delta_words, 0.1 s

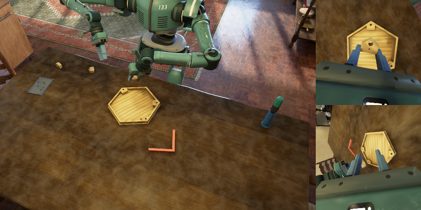R -287 830 1023, 20 75 -63, -55 61 56, 37. L -126 921 956, -38 90 20, 89 29 36, 39. Base. Camera 1111, 0 77 64, 100 0 0

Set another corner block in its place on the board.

R left 49 down 4 away 16 tipaway 6 cw 8 tipleft 6 L right 13 down 27 away 20 tipnear 8 cw 14 tipright 5 close 39
